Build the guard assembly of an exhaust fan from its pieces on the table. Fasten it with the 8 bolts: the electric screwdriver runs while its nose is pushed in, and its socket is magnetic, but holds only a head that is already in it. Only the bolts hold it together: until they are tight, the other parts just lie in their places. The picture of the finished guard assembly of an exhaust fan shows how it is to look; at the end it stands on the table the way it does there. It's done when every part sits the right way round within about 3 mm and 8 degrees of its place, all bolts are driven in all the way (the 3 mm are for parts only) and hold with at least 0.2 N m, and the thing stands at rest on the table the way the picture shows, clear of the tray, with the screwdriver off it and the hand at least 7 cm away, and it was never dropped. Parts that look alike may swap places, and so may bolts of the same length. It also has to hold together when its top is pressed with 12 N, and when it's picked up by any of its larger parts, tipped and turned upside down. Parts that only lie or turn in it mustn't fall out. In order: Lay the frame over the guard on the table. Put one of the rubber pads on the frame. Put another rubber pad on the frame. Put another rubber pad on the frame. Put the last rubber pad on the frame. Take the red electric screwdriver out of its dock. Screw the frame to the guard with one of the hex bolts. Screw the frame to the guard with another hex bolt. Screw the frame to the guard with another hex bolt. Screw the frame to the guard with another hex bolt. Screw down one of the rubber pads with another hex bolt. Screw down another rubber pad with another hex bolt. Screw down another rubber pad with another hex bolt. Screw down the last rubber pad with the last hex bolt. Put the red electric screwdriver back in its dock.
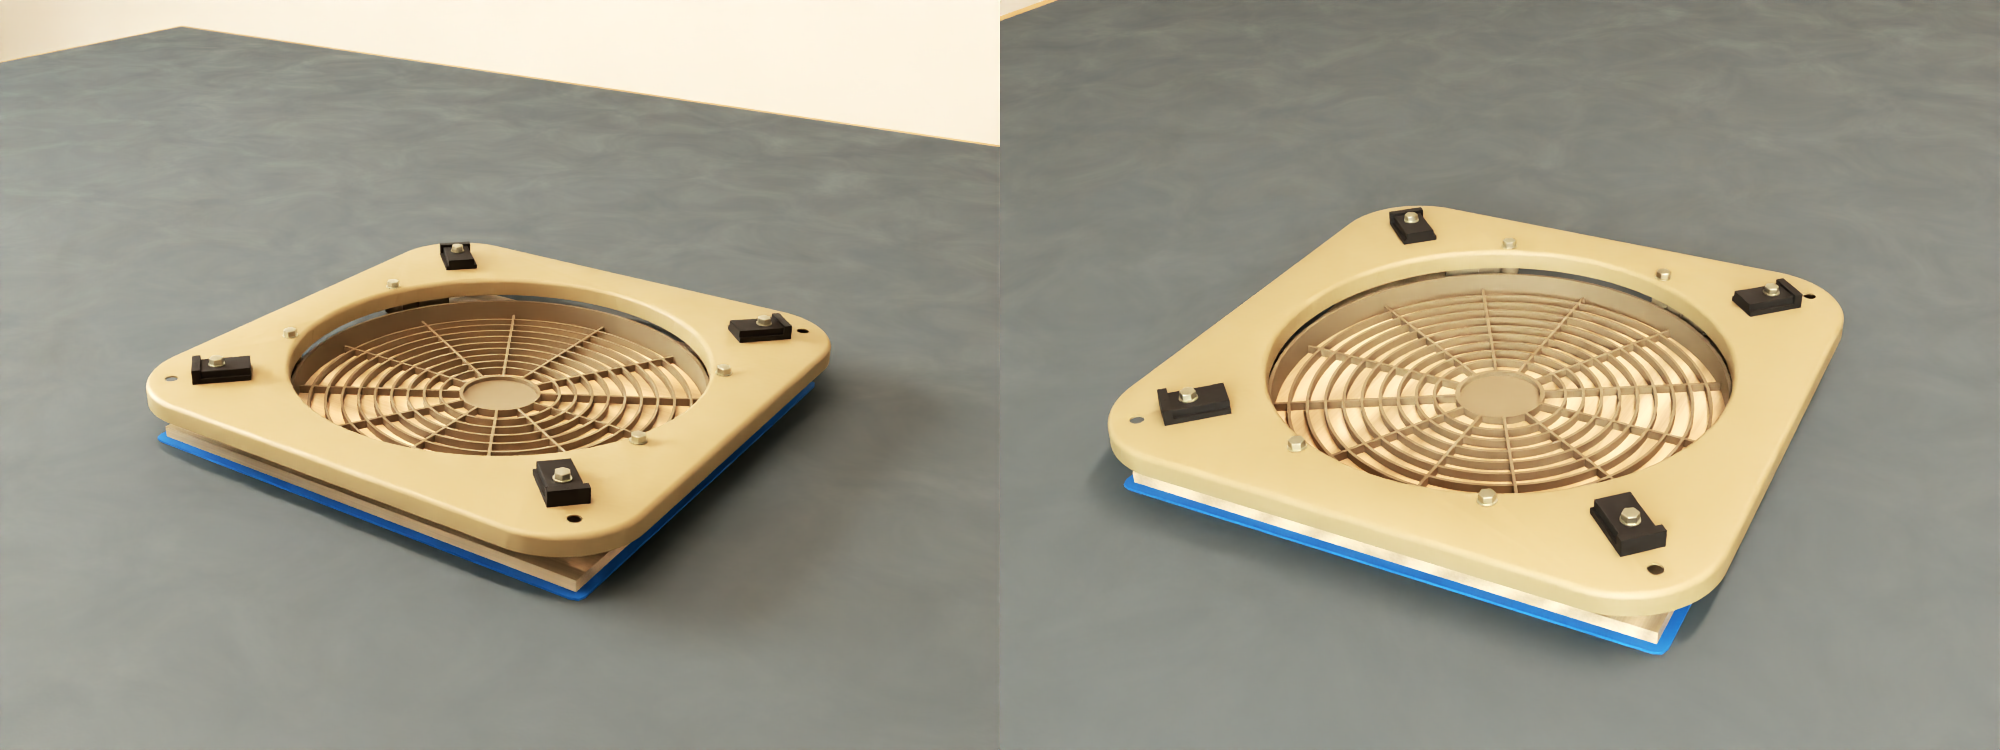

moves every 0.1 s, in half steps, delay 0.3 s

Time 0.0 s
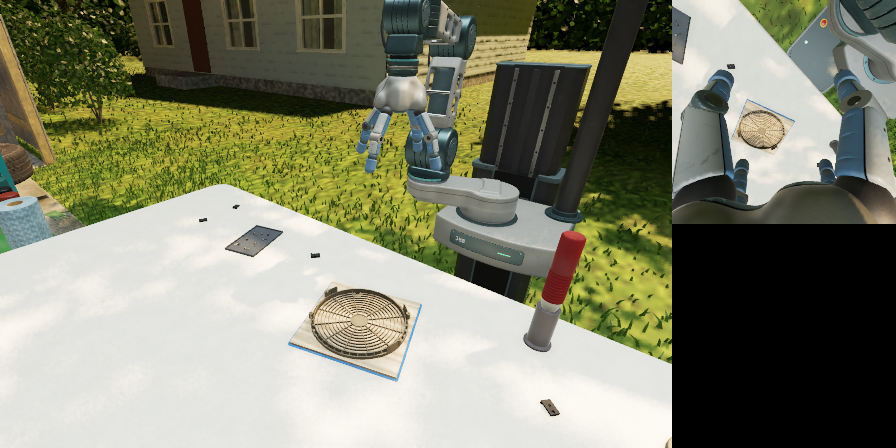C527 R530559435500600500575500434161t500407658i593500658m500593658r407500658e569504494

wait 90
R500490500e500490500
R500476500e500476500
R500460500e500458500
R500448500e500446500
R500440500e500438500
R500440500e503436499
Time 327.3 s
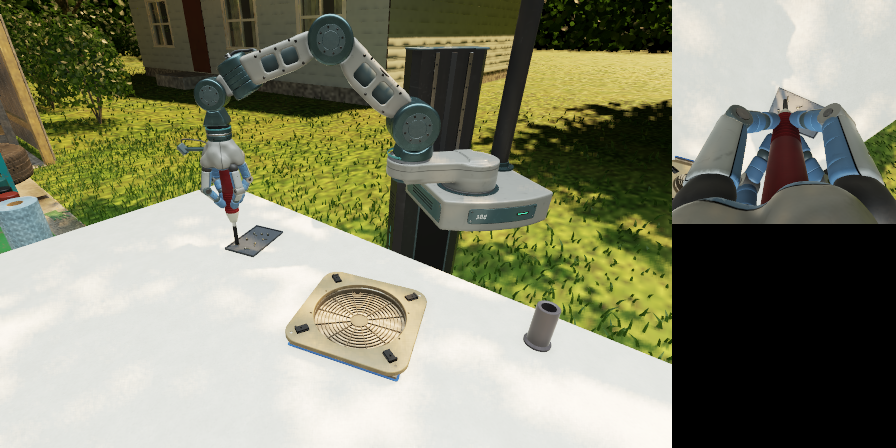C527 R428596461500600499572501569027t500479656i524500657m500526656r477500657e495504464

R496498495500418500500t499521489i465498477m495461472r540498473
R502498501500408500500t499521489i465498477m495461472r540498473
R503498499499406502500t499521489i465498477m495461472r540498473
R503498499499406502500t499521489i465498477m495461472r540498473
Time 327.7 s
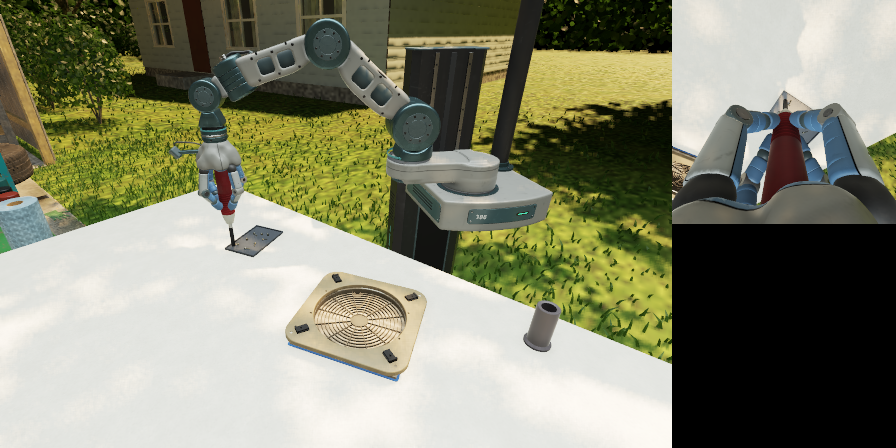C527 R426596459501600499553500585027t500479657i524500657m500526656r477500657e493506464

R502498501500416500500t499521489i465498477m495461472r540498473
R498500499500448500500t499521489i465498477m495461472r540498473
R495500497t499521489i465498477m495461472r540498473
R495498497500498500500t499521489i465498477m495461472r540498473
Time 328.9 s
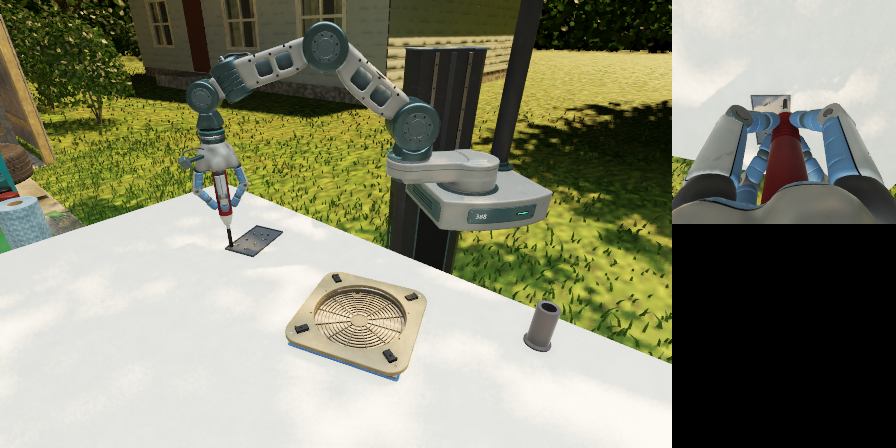C527 R425597458502600499467501594027t500479657i524500657m500526656r477500657e492507462

Rt499521489i465498477m494461472r540498473
Rt499521489i465498477m494461472r540498473
Rt499521489i465498477m494461472r540498473
Rt499521489i465498477m494461472r540498473
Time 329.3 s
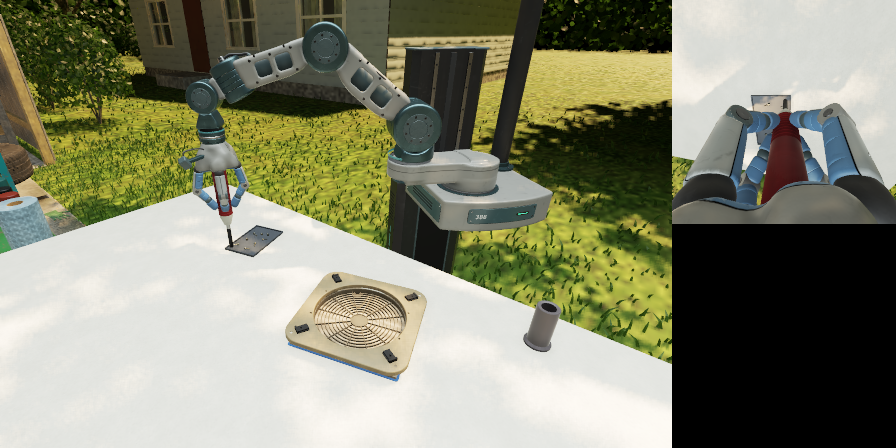C527 R425597459501600500467501594027t500479657i524500657m500526656r477500657e492507462

Rt499521489i465498477m494461472r540498473
Rt499521489i465498477m494461472r540498473
Rt499521489i465498477m494461472r540498473
Rt499521489i465498477m494461472r540498473
Rt499521489i465498477m494461472r540498473
R506492501500502504500t499521489i465498477m494461472r540498473
R516484504499506511500t499521489i465498477m494461472r540498473
R532482508496512520500t499521489i465498477m494461472r540498472
R548488512492518532500t499521489i465498477m494461472r541498472
R559498513488522539500t499521489i465498477m494461472r541498472
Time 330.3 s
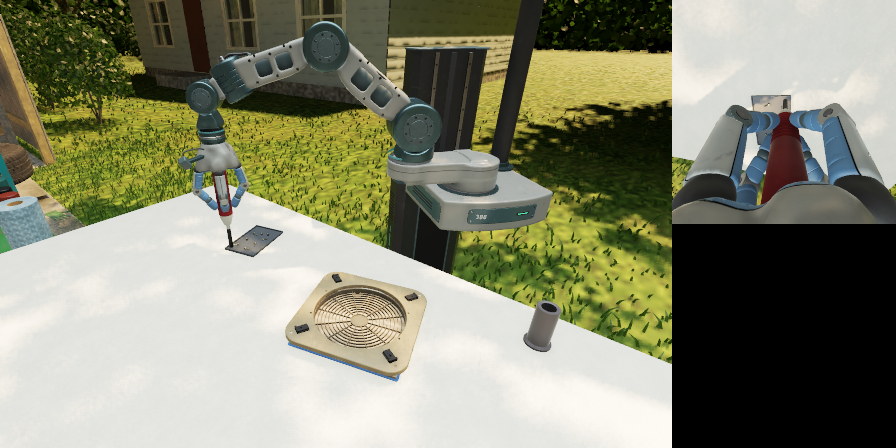C527 R425597459500600500467501595027t500479657i524500657m500526656r477500657e493506462

R561506512486524540500t499521489i465498477m494461472r541498472
R560512514482524538500t499521489i465498477m494461472r540498473
R555516516477524535500t499521489i465498477m494461472r540498473
R551520518473526533500t499521489i465498477m494461472r540498473
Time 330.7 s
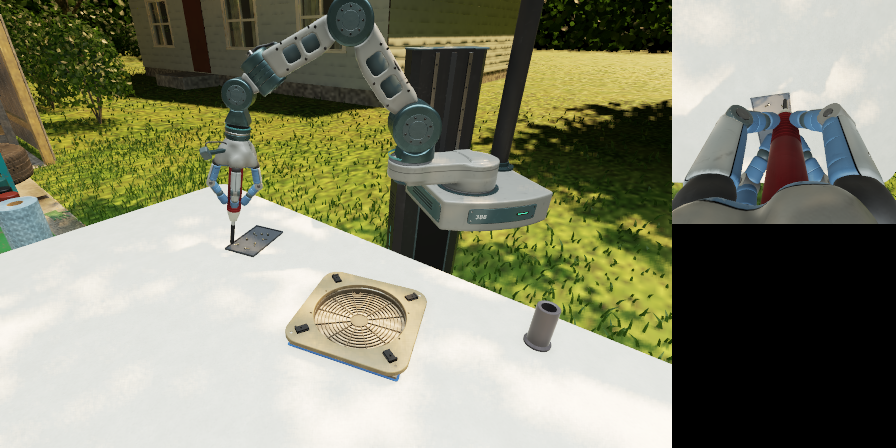C527 R433595461479598495479500598027t500479657i524500657m500526656r477500657e508493464

R547524518470526531500t499521489i465498477m494461472r540498472
R540524514473520526500t499521489i465498477m494461472r540498472
R526518514476516519500t499521489i465498477m494461472r540498473e483514532
R519514510482512513500t499521489i465498477m494461472r540498473e483522518
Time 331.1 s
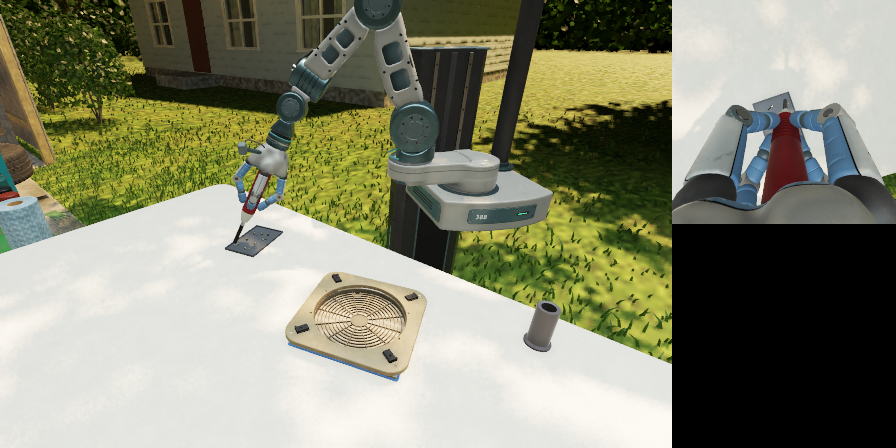C527 R445599464450585486497515599027t500479657i524500657m500526656r477500657e521487470

R518514505484510514500t499521489i465498477m494461472r540498473e488528523
R522518509481510515500t499521489i465498477m494461472r540498473e488540548
R526526519472514519500t499521489i465498477m494461472r540498473e491564590
R530530520466516521500t499521489i466498477m494461472r540498473e500590620
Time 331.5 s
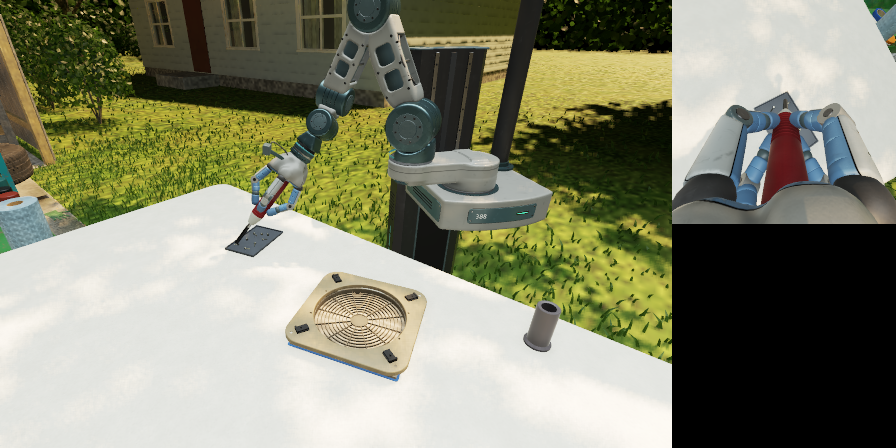C527 R450603466437575479504531595027t500479657i524500657m500526656r477500657e518491476

R525530520468514522500t499521489i466498477m494461472r540498473e512600618
R519524515473512517500t499521489i466498477m494461472r540498473e523594594
R515520510479508514500t499521489i466498477m494461472r540498473e525576563
R512512504485504510500t499521489i466498477m494461472r540498473
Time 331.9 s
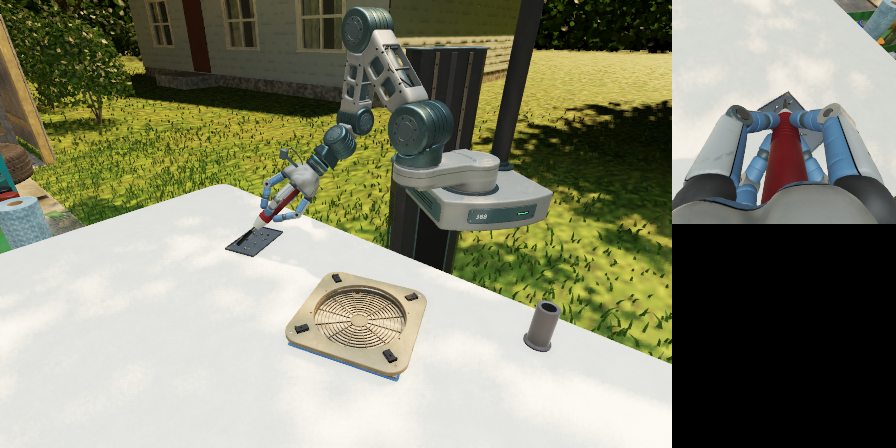C527 R455609469425560472508550586027t500479657i524500657m500526656r477500657e517507497

Rt499521489i466498477m494461472r540498473
R502500501t499521489i466498477m494461472r540498473
Rt499521489i466498477m494461472r540498473
Rt499521489i466498477m494461472r540498473
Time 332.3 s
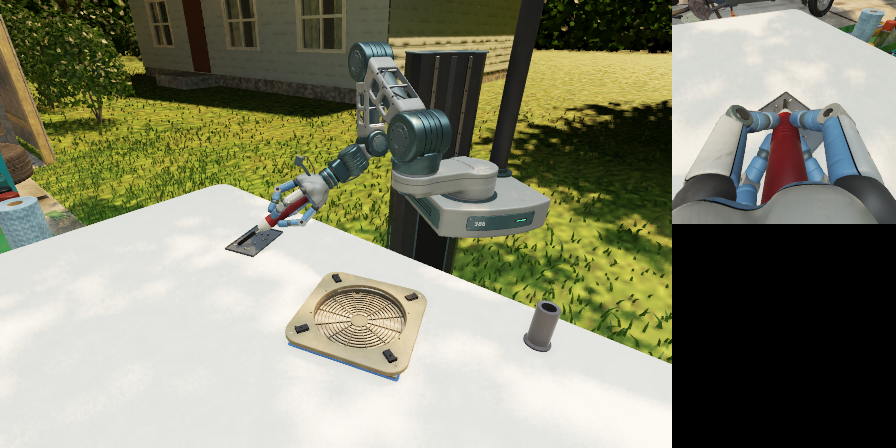C527 R457612470419550469507561579027t500480657i524500656m500526656r477500657e521518506

Rt499521489i466498478m494461472r540498473
Rt499521489i466498478m494461472r540498473
Rt499521489i466498478m494461472r540498473
Rt499521489i466498478m494461472r540498473
Rt499521489i466498478m494461472r540498473
Rt499521489i466498478m494461472r540498473
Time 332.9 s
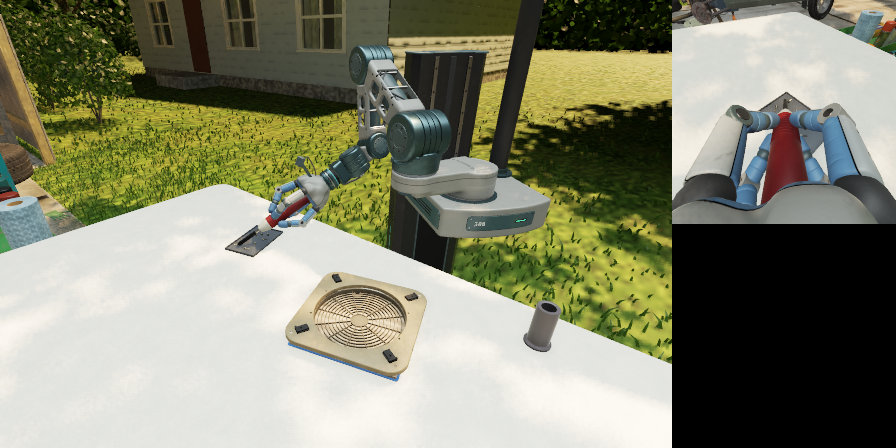C527 R458613470419549469507562578027t500479657i524500656m500526656r477500657e521519507

Rt499521489i466498478m494461472r540498473
Rt499521489i466498478m494461472r540498473
Rt499521489i466498478m494461472r540498473
Rt499521489i466498478m494461472r540498473
Rt499521489i466498478m494461472r540498473
Rt499521489i466498478m494461472r540498473
Rt499521489i466498478m494461472r540498473
Rt499521489i466498478m494461472r540498473
Rt499521489i466498478m494461472r540498473
Rt499521489i466498478m494461472r540498473
Rt499520489i466498478m494461472r540498473
Rt499520489i466498478m494461472r540498473
Rt499521489i466498478m494461472r540498473
Rt499521489i466498478m494461472r540498473
Rt498521489i466498478m494461472r540498473
Rt498520489i466498478m494461472r540498473
Rt498520489i466498478m494461472r540498473e503494490
R497488496502502492500t498520489i466498478m494461472r540498473
R489474492507502483500t498520489i466498478m494461472r540498473
R477460483513500471500t498520489i466498478m494461472r540498473
R465454481519500460500t498520489i466498478m494461472r540498473
R450444478525502452500t498520489i466498478m494461472r540498473
R440434473529504445500t498520489i466498478m494461472r540498473e537450332
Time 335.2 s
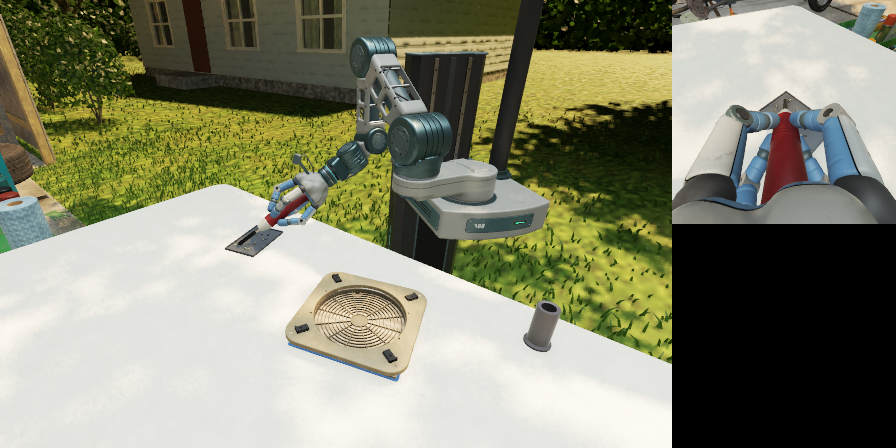C527 R456610469423557471512559580027t500479657i523500656m500526656r477500657e521506490

R430432474529504441500t498520489i466498478m494461472r540498473
R424438478528504438500t498520489i467498478m494461472r540498473
R424454482523504440500t498520489i467498478m494461472r540498473
R430466483516502445500t498520489i467498478m494461471r540498472
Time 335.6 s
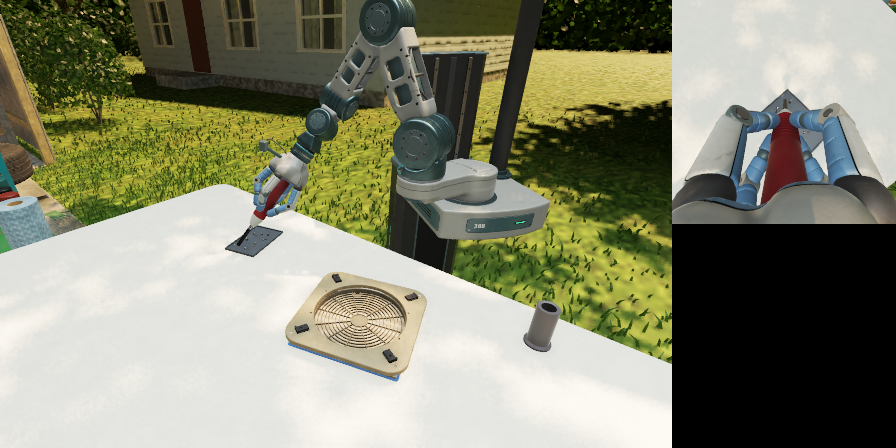C527 R447600465449584483530536588027t500479657i523500656m500526656r477500657e526494458

R444478486510502456500t498520489i467498479m494461472r540498473
R455488494507502465500t498520489i467498479m494461472r540498473
R472496497503500477500t498520489i467498479m494461472r540498473
Rt498520489i467498479m494461472r540498473
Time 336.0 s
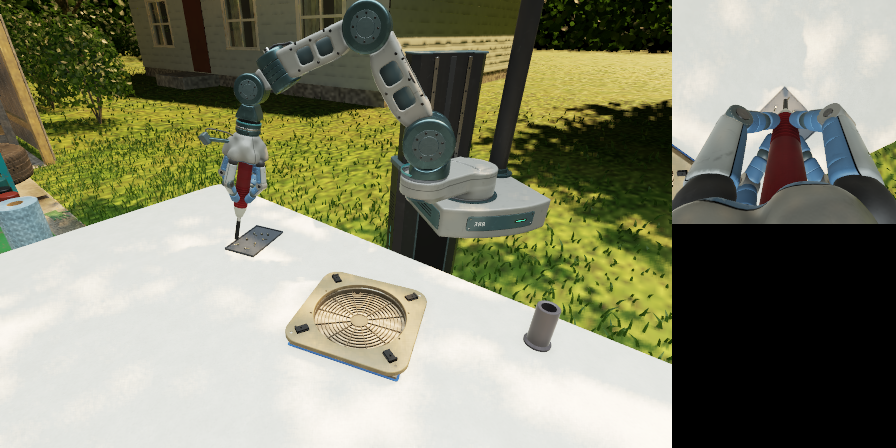C527 R433591461487599496541508591027t500480656i523500656m500525656r477500657e506503456

Rt498520489i467498479m494461472r540498473
R502496501t498520489i467498479m494461472r540498472
Rt498520489i467498479m494461472r540498472
Rt498520489i467498479m494461472r540498473
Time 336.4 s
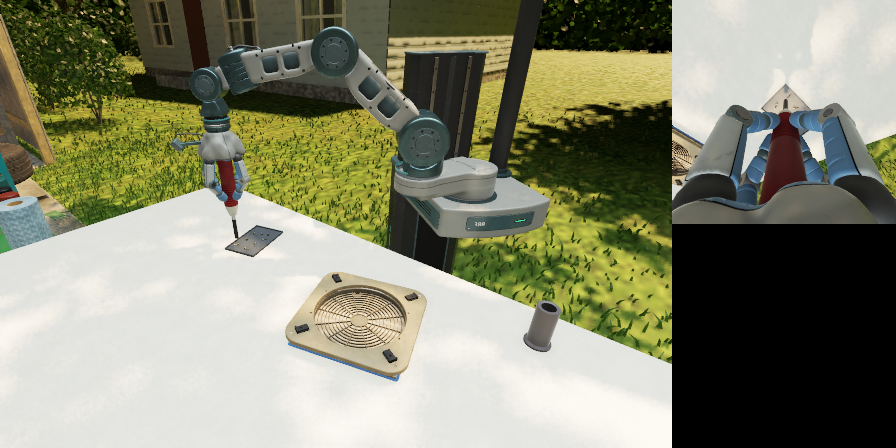C527 R429591460502600499542501591027t500480656i523500656m500525656r477500657e498510456

Rt498520489i467498479m494461472r540498473
Rt498520489i467498479m494461472r540498472
Rt498520489i467498479m494461472r540498472
Rt498520489i467498479m494461472r540498472
Rt498520489i467498479m494461472r540498472
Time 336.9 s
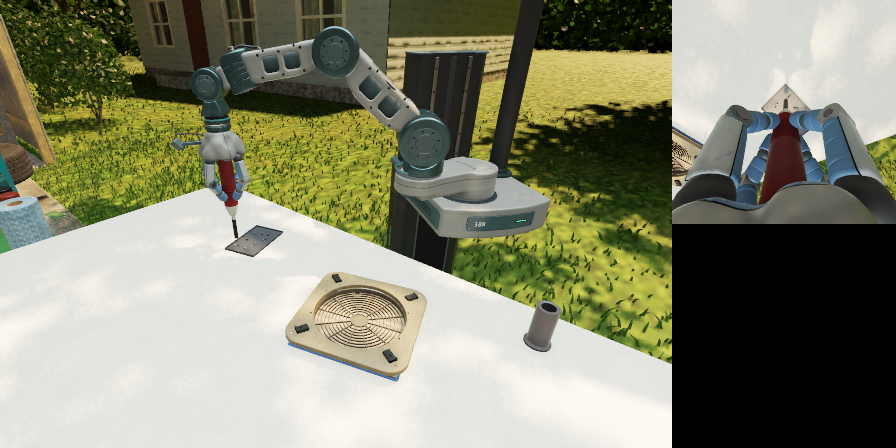C527 R429591460501600499542501591027t500480656i523500656m500525656r477500657e498509456

Rt498520489i467498479m494461472r540498472
Rt498520489i467498479m494461472r540498472
Rt498520489i467498479m493461472r540498472
Rt498520489i467498479m493461472r540498472
Rt498520489i467498479m493461472r540498472
Rt498520489i467498479m493461472r540498472
Rt498520489i467498479m493461472r540498472
Rt498520489i468498479m493461472r540498472
Rt498520489i468498479m493461472r540498472
Rt498520489i468498479m493461472r540498472
Rt498520489i468498479m493461472r540498472
Rt498520489i468498479m493461472r540498472
Rt498520489i468498479m493461472r540498472
Rt498520489i468498479m493461472r540498472
Rt498520489i468498479m493461472r540498472
Rt498520489i468498479m493461472r540498472
Rt498520489i468498480m493461472r540498472
Rt498520489i468498480m493461472r540498472
Rt498520489i468498480m493461472r540498472
Rt498520489i468498480m493461472r540498472
Rt498520489i468498480m493461472r540498472
Rt498520489i468498480m493461472r540498472
R500496500500494500500t498520489i468498480m493461472r540498472
R503498499500476500500t498520489i468498480m493461472r540498472
R501498498502456501500t498520489i468498480m493461472r540498472
R499498497501436503500t498520489i468498480m493461472r541498472
R500498496499422502500t498520489i468498480m493461472r541498472
R499500497499414502500t498520489i468498480m493461472r540498472
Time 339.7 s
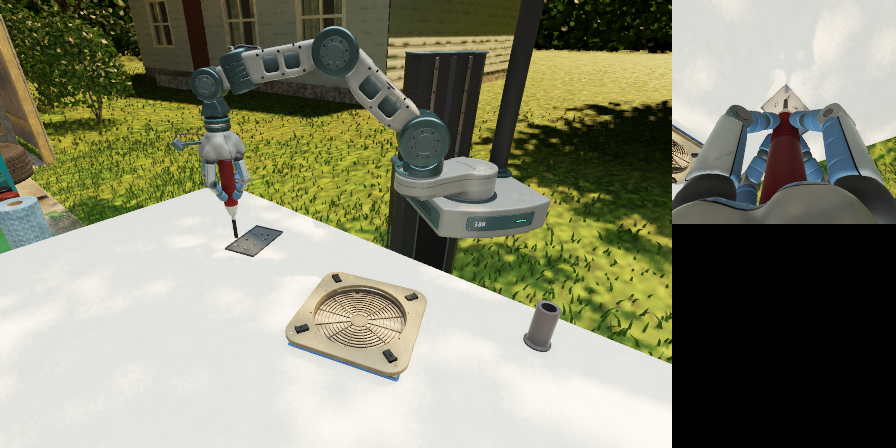C527 R429591460501600499531501595027t500480656i523500656m500525656r477500657e498509456

R499498497501412503500t498520489i468498480m493461472r540498473
R499498497502412501500t498520489i468498480m493461472r540498472
R499498497500412500500t498520489i468498480m493461472r540498472
R497500501500412500500t498520489i468498480m493461472r540498472
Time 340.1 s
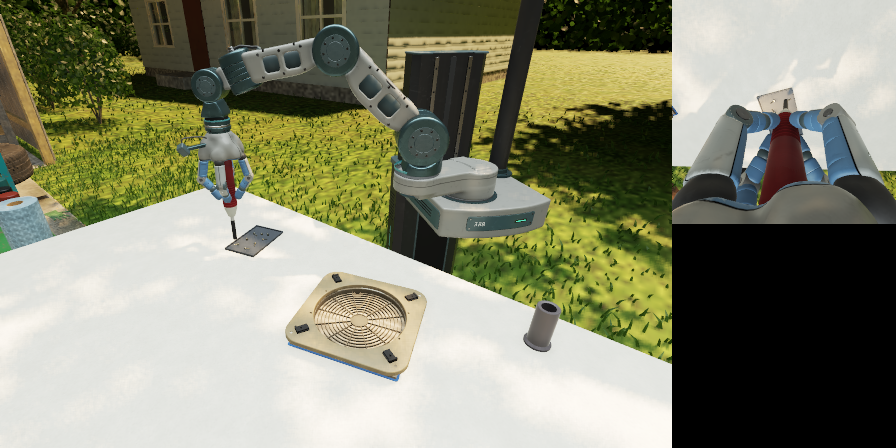C527 R428591460500600499475501597027t500480656i523500656m500525656r477500657e498508457

R497500501499410502500t498520489i468498480m493461472r540498472
R497500501501410503500t498520489i468498480m493461472r540498472
R496500500501412503500t498520489i468498480m493461472r540498472
R496500500502412501500t498520489i468498480m493461472r540498472
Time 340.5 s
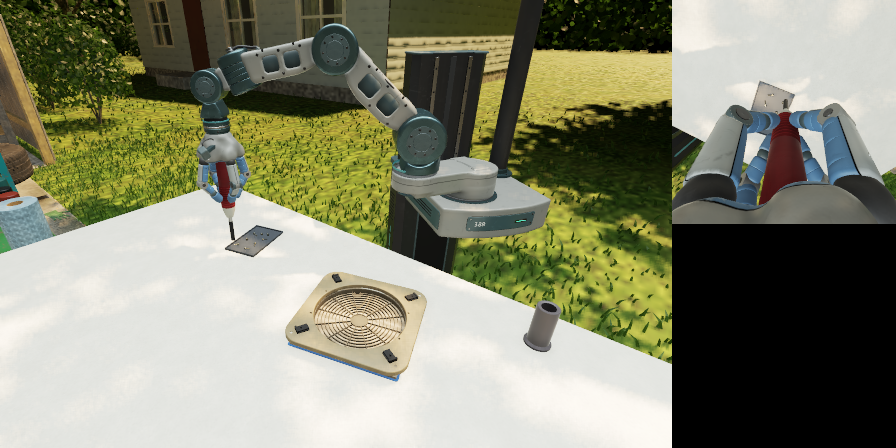C527 R428592460500600499422501563027t500480656i523500656m500525656r477500657e497508458

R495498502502412501500t498520489i468498480m493461472r540498472
R494498499502410501500t498520489i468498480m493461472r540498472
R494498499502410501500t498520489i468498480m493461472r540498472
R494500499502412501500t498520489i468498480m493461472r540498472
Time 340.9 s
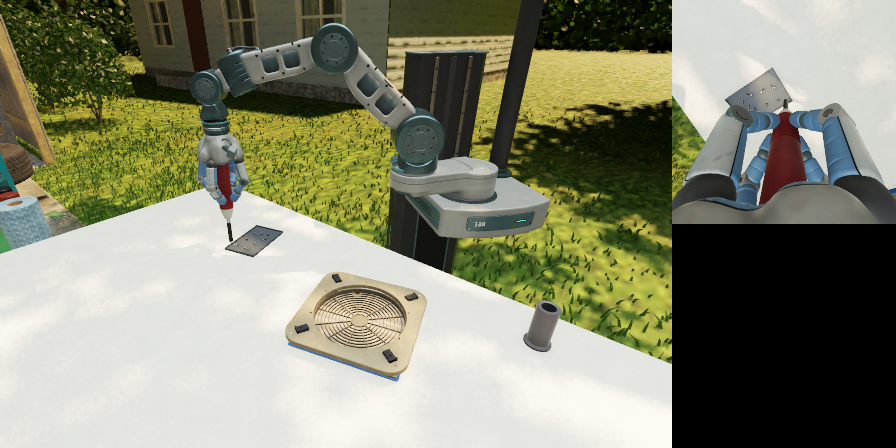C527 R427592459499600499400499504027t500480656i523500656m500525656r477500657e497508460

R494500499502412501500t498520489i468498480m493461472r540498472
R495500497502412501500t498520489i468498480m493461472r540498472
R493500496502412501500t498520489i469498480m493461472r540498472
R493500496502410501500t498520489i469498480m493461472r540498472e492504514
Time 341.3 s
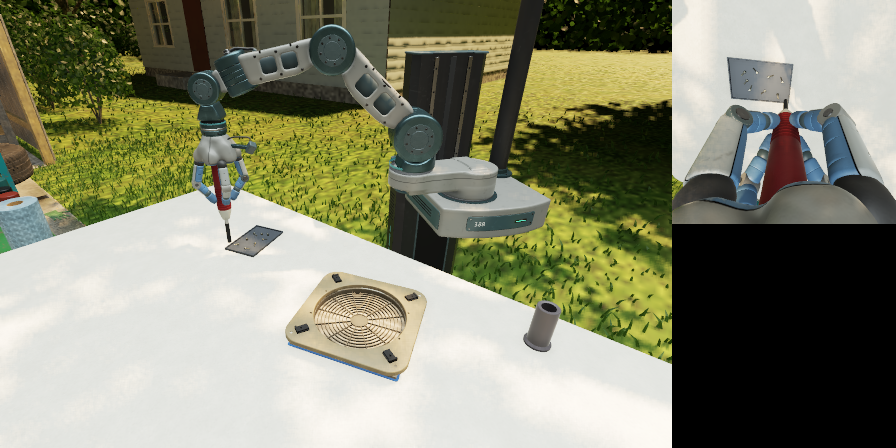C527 R425593459499600500418499443027t500480656i523500656m500525656r477500657e495509461

R493500496502410501500t498520489i469498480m493461472r540498472
R493500496502412501500t498520489i469498480m493461472r541498472
R493498492502414501500t498520489i469498480m493461472r541498472
R493498492502420501500t498520489i469498480m493461472r540498472
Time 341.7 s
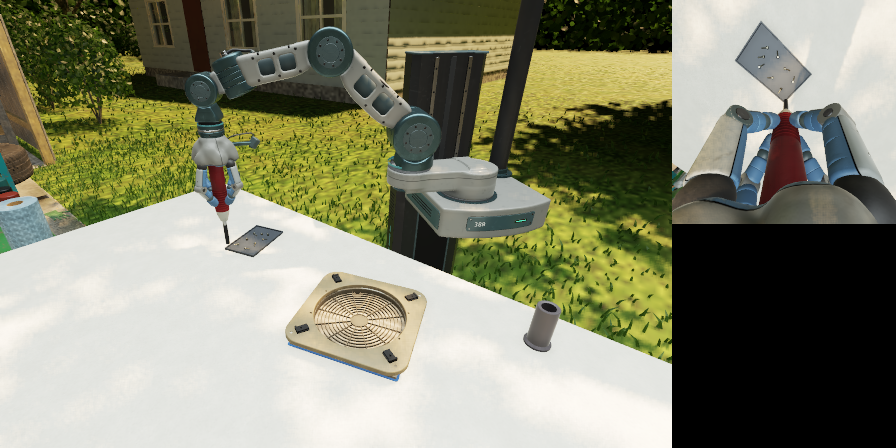C527 R424593459499600500469500405027t500480656i523500656m500525656r477500657e494510463

R496498495500430500500t498520489i469498480m493461472r540498472
R497498496500446500500t498520489i469498480m493461472r540498472
R497498496500460500500t498520489i469498481m493461472r540498472
Rt498520489i469498481m493461472r540498472
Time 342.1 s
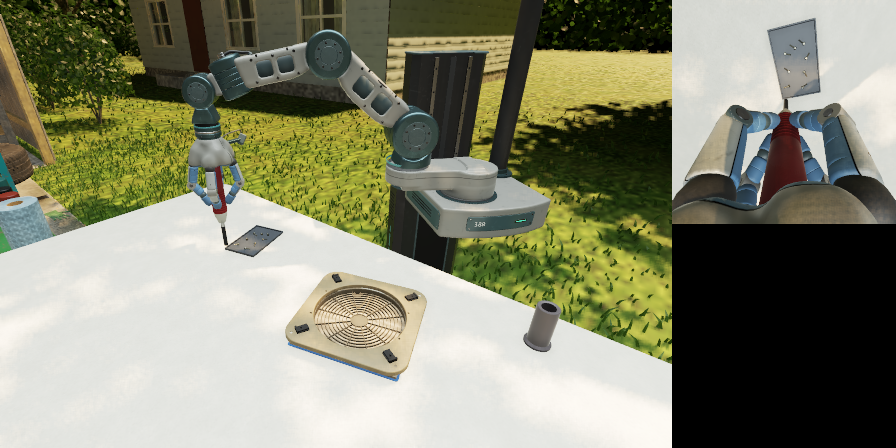C527 R422594457498600501521501402027t500480656i523500656m500525656r477500657e493511463

R500498500499494502500t498520489i469498481m493461472r540498472
Rt498520489i469498481m493461472r540498472
Rt498520489i469498481m493461472r540498472
Rt498520489i469498481m493461472r540498472
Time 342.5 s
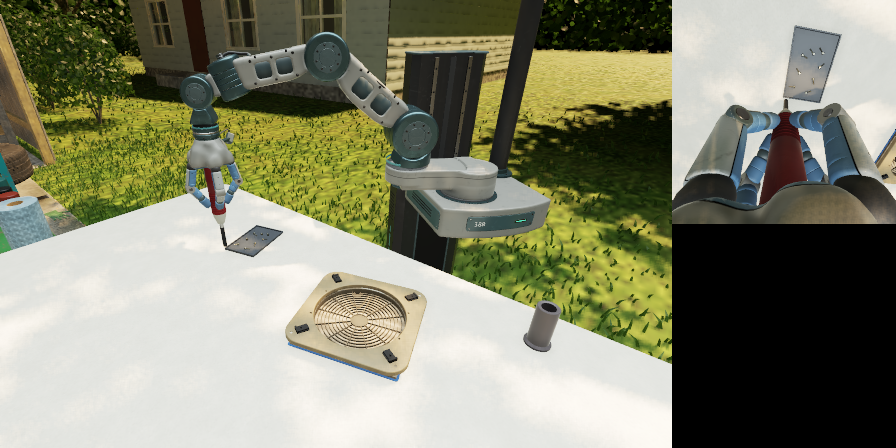C527 R422594457499600500549501413027t500480656i523500656m500525656r477500657e492512464

Rt498520489i469498481m493461472r540498472
Rt498520489i469498481m493461472r540498472
Rt498520489i469498481m493461472r540498472
Rt498520489i469498481m493461472r540498472
Rt498520489i469498481m493461472r540498472
Rt498520489i469498481m493461472r540498472
Rt498520489i469498481m493461472r540498472
Rt498520489i469498481m493461472r540498472
Rt498520489i469498481m493461472r540498472
Rt498520489i469498481m492461472r540498472
Rt498520489i469498481m492461472r540498472
Rt498520489i469498481m492461472r540498472
Rt498520489i469498481m492461472r540498472
Rt498520489i469498481m492461472r540498472
Rt498520489i469498481m492461472r540498472
Rt498520489i469498481m492461472r540498472
Rt498520489i469498481m492461472r540498472
Rt498520489i469498481m492461472r540498472
Rt498520489i469498481m492461472r540498472
Rt498520489i469498481m492461472r540498472
Rt498520489i469498481m492461472r541498472
Rt498520489i469498481m492461472r541498472
Rt498520489i469498481m492461472r540498472
Rt498520489i469498481m492461472r540498472
Rt498520489i469498481m492461472r540498472
Rt498520489i469498481m492461472r540498472
Rt498520489i469498481m492461472r540498472
Rt498520489i469498481m492461472r540498472
Rt498520489i469498481m492461472r541498471
Rt498520489i469498481m492461472r541498471
R502496501501510498500t498520489i469498481m492461472r540498472
R501496503500530500500t498520489i469498481m492461472r540498472
R504496505498552499500t498520489i470498481m492461472r540498472
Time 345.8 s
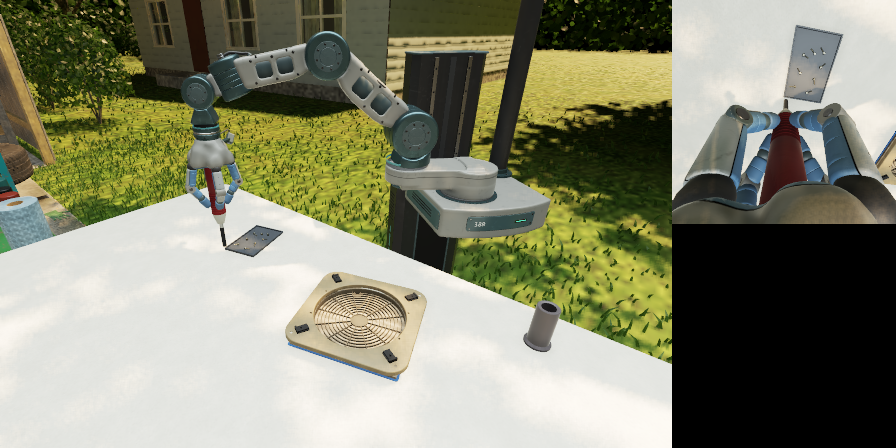C527 R421594457498600500549501413027t500480656i523500656m500525656r477500657e493512464

R508496506498570499500t498520489i470498481m492461472r540498471
R511496506498582499500t498520489i470498481m492461472r541498471
R511496506498588499500t498521489i470498481m492461472r541498471
R511496506498590499500t498521489i470498481m492461472r540498472
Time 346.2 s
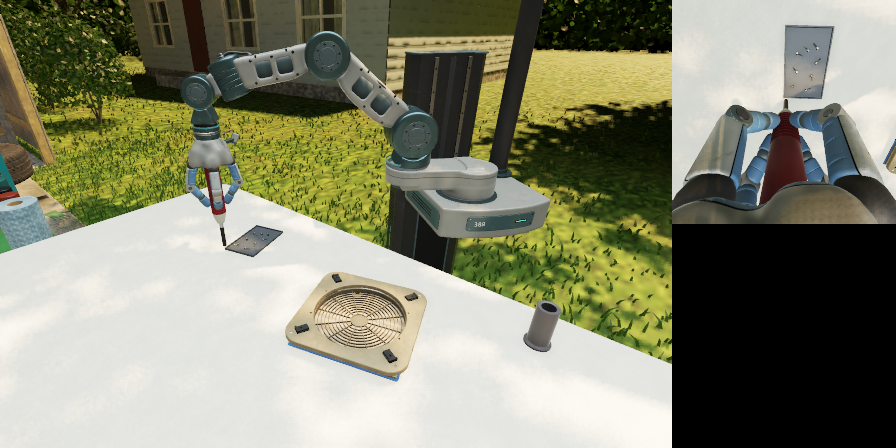C527 R422594458498600500525500403027t500480656i523500656m500525656r477500657e493511463

R511496506498592499500t498520489i470498481m492461472r540498472
R510496503496590498500t498520489i470498482m492461472r540498472
R511496501496590498500t498520489i470498482m492461472r541498472
R512496504498590499500t498521489i470498481m492462472r541498471
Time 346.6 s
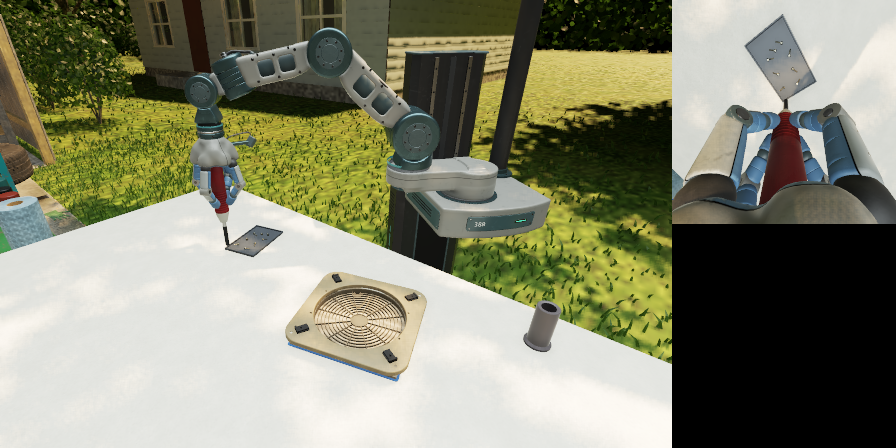C527 R424594459499600500462499407027t500480656i523500656m500525656r477500657e495509462

R512498504499590497500t498521489i470498482m492462472r540498472
R511498501499590497500t498521489i470498482m492461472r540498472e504494500
R508498502498592499500t498520489i470498482m492461473r540498472
R508496502498592499500t498520489i470498482m492462473r541499472
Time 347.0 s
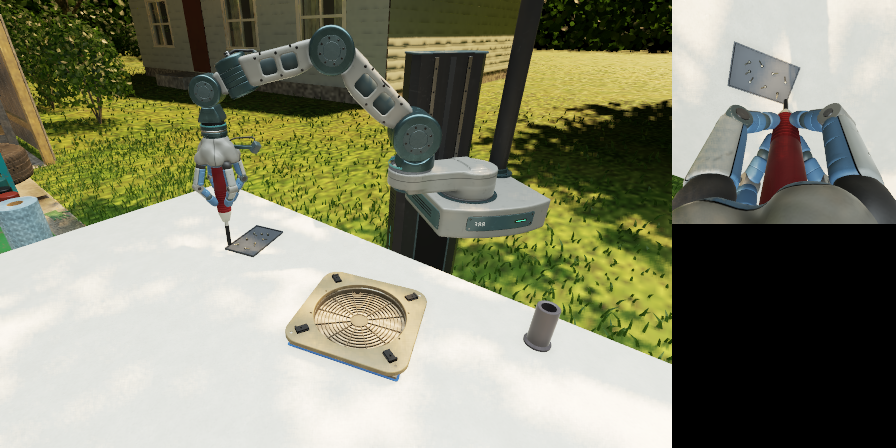C527 R426594459499600499418498442027t500480656i523500656m500525656r477500657e496509461

R507496499498590499500t498520489i470498482m492462473r541499472
R504496500498590499500t498521489i470498482m492462473r540498472
R508498502498590499500t498521489i470498482m492462473r540498472
R508496502499590497500t498520489i470498482m492462473r540499472
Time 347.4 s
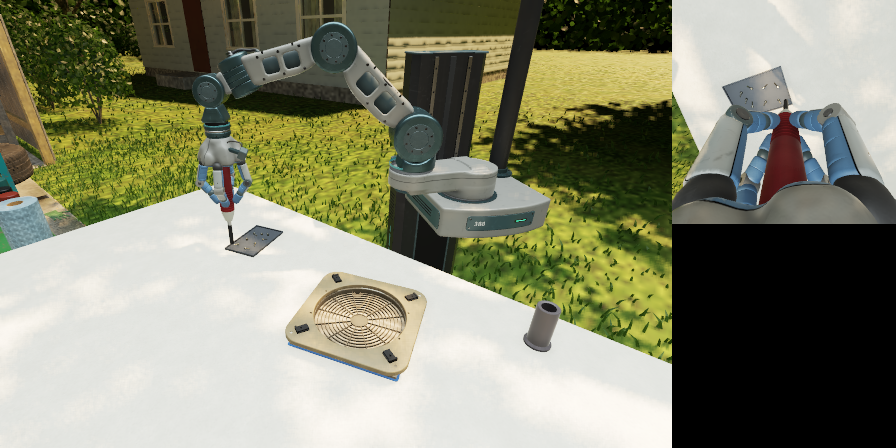C527 R428594460499600498400499505027t500480656i523500656m500525656r477500657e497508461

R506496501499590497500t498520489i470498482m492462473r540499472
R504496502498590499500t498520489i470498482m492462473r540499472
R505496503498592499500t498521489i470498482m492462473r540499472
R504496502499592497500t498521489i470498482m492462473r540499472
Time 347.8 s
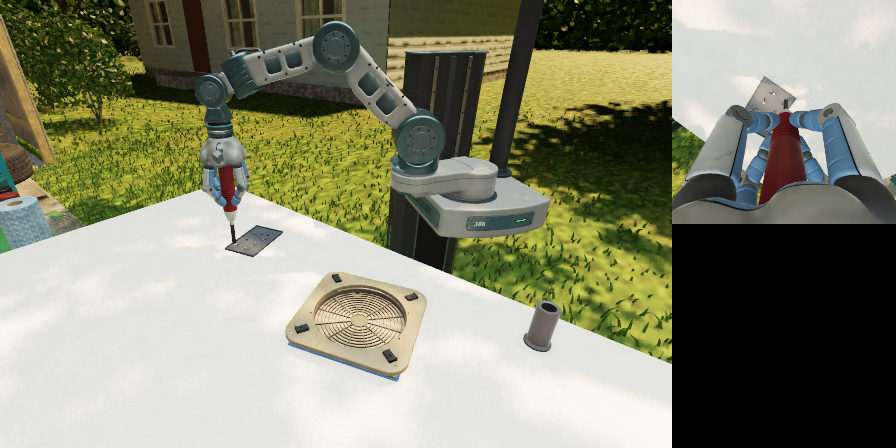C527 R429594460500600498429501570027t500480656i523500656m500525656r477500657e498508458

R503498504499590497500t498521489i470498482m492462473r540499472
R503498504499590497500t498520489i470498482m492462473r541499472
R504496505501590498500t498520489i470498482m492462473r541499472
R504494502501586498500t498520489i470498482m492462473r540499472
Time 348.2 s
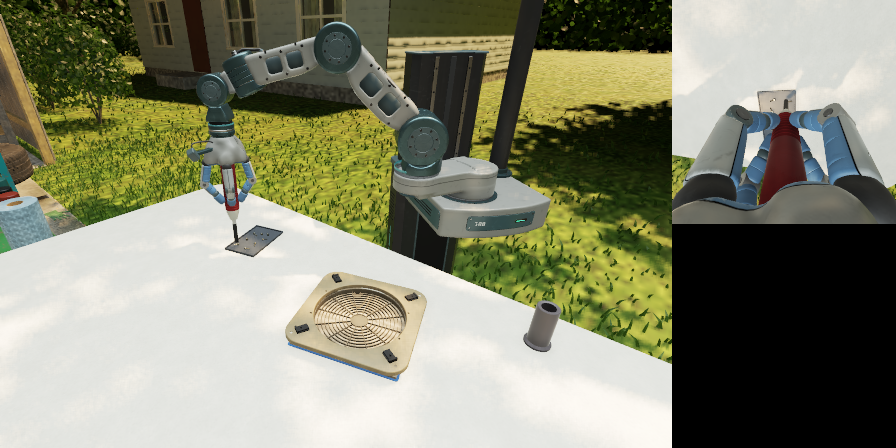C527 R430594460500600498487502599027t500480656i523500656m500525656r477500657e499508457

R503496504499580497500t498521489i470498482m492462473r540499472
R503496506499568497500t498521489i470498482m492462473r540499472
R502496505501552498500t498521489i470498482m492462473r540499472
R501496503500534500500t498520489i470498482m492462473r541499472
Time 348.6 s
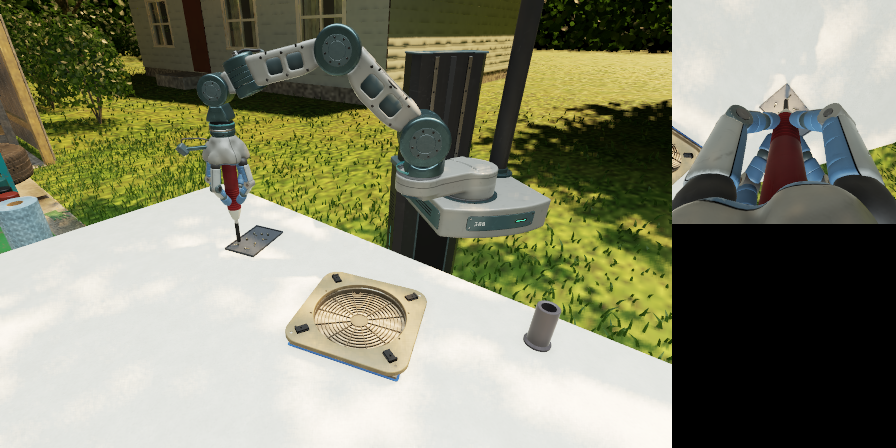C527 R430594461500600498541502591027t500480656i523500656m500525656r477500657e499508456

R500496500500516500500t498520489i470498482m492462473r541499471
Rt498521489i470498482m492462473r540499472
Rt498521489i470498482m492462473r540499472
Rt498521489i470498482m492462473r540499472
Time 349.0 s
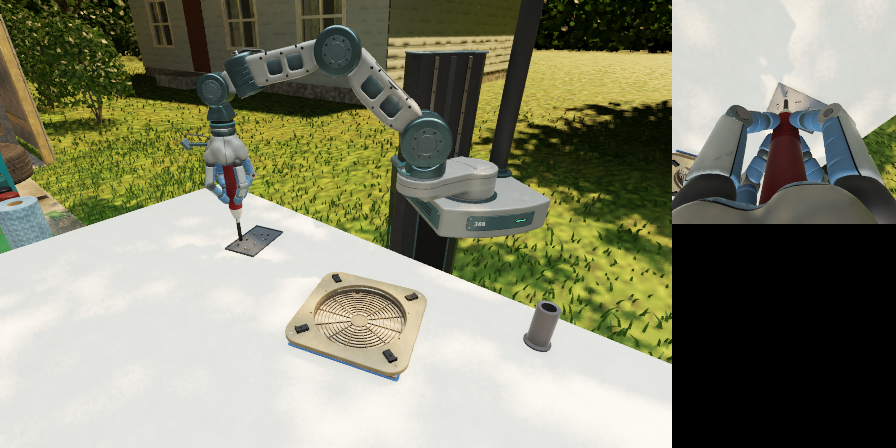C527 R430594462500600498573501568027t500480656i523500656m500525656r477500657e500509456

Rt498520489i470498482m492462473r541499471
Rt498520489i470498482m492462473r541499471
Rt498521489i470498482m492462473r540499472
Rt498521489i470498482m492462473r540499472
Rt498521489i470498482m492462473r540499472
Rt498521489i470498482m492462473r541499471
Rt498521489i470498482m492462473r541499471
Rt498521489i470498482m492462473r540499471
Rt498521489i470498482m492462473r540499472
Rt498521489i470498482m492462473r540499472
Rt498521489i470498482m491462473r541499471
Rt498521489i470498482m491462473r541499471
Rt498521489i470498482m491462473r540499472
Rt498521489i470498482m491462473r540499472
Rt498521489i470498482m491462473r540499472
Rt498521489i470498482m491462473r541499471
Rt498521489i470498482m491462473r541499471
Rt498521489i470498482m491462473r540499471
Rt498521489i470498482m491462473r540499472
Rt498521489i470498482m491462473r540499472
Rt498521489i470498482m491462473r541499471
Rt498521489i470498482m491462473r541499471
Rt498521489i470499482m491462473r540499471
Rt498521489i470499482m491462473r540499472
Rt498521489i470499482m491462473r540499472
R500498500t498521489i470499482m491462473r541499471
R492504498t498521489i470499482m491462473r541499471
R486510497t498521489i470499482m491462473r540499471
R490510497t498521489i470499482m491462473r540499472
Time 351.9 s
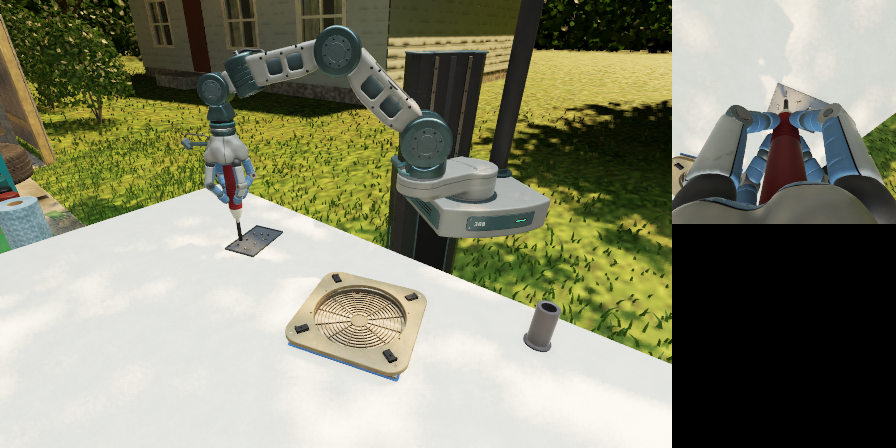C527 R430594462500600498575501567027t500480656i523500656m500525656r477500657e499509456

R496506498t498521488i470499482m491462473r540499471
R502502501t498521489i470499482m491462473r541499471
Rt498521489i470499482m491462473r541499471
R499500502t498521489i470499482m491462473r540499472
